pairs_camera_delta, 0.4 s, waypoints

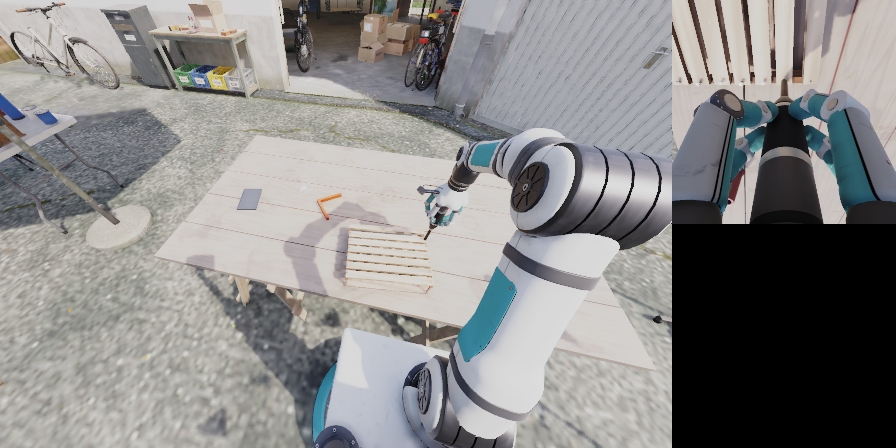R 362 -21 797, -4 63 77, 87 -36 34, 28, tips 0 -22 145, 22 -9 145, 14 18 145, -11 18 144, -20 -6 145. Base. Head 13 51. Camera 1578, 0 -63 -78

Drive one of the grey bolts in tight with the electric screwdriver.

position x=+1 y=-2 z=-2 rotation rx=+0.1 ry=+0.2 rz=+0.0 grip=-14 thumb thumb_x=+1 thumb_y=+27 thumb_z=-18 index index_x=-36 index_y=+18 index_z=-31 middle middle_x=-27 middle_y=-30 middle_z=-34 ring ring_x=+22 ring_y=-29 ring_z=-29 little little_x=+35 little_y=+7 little_z=-27
